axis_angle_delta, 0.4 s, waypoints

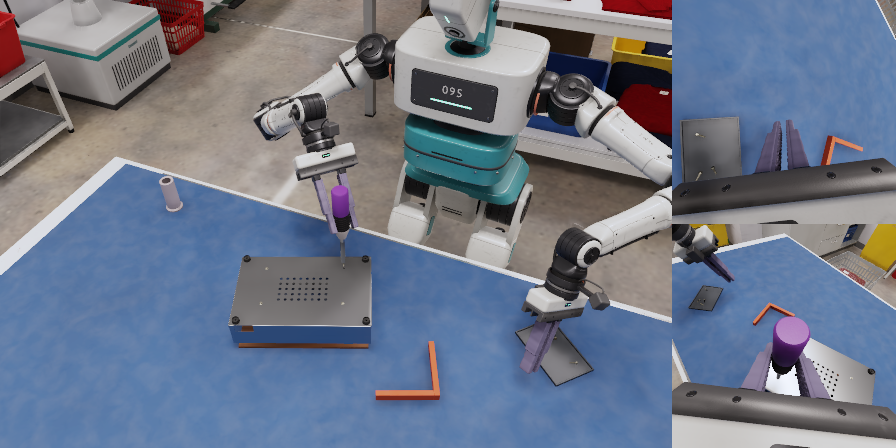R 506 -94 241, 46 53 -71, 76 -65 0, 36. L 553 349 87, 48 -4 -87, 75 -50 44, 9. Base. Camera 1268 360 1111, -61 -38 -70, -49 87 -5

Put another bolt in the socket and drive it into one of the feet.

right position: 0.0 0.0 0.0; rotation: -0.59 0.69 0.43 0.5; gripper: 0.0
left position: -5.0 4.2 -1.1; rotation: -0.17 0.48 0.86 35.0; gripper: 0.9
base: 0.0 0.0 0.0
